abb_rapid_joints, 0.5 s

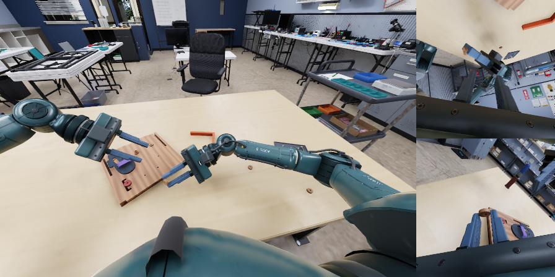R joints 52 37 -71 105 -57 45 -120, 364 51 114, -23 93 -30, 56 38 74, 19. L joints 76 59 -74 108 131 -64 89, 407 111 209, -14 -81 -57, 80 -43 41, 34. Torso joints 317. Base. Head -12 42. Camera 111 -18 492, 73 -16 -67, -21 -98 0
T_ROB_R: MoveAbsJ [52.0,36.9,-71.4,104.6,-56.7,45.4,-119.7], vmax, fine, tool0;
T_ROB_R: g_MoveTo 18.8;
T_ROB_L: MoveAbsJ [76.2,59.5,-73.6,108.5,130.9,-64.3,89.2], vmax, fine, tool0;
T_ROB_L: g_MoveTo 33.7;
Set_torso [317.1];
Set_base [0.0,0.0,0.0];
Set_head [-12.1,41.8];

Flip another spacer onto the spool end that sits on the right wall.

T_ROB_R: MoveAbsJ [51.6,33.1,-70.6,91.7,-36.8,52.8,-101.8], vmax, fine, tool0;
T_ROB_R: g_MoveTo 0.0;
T_ROB_L: MoveAbsJ [76.3,59.4,-73.7,108.5,130.9,-64.3,89.3], vmax, fine, tool0;
Set_base [-0.1,0.3,0.0];
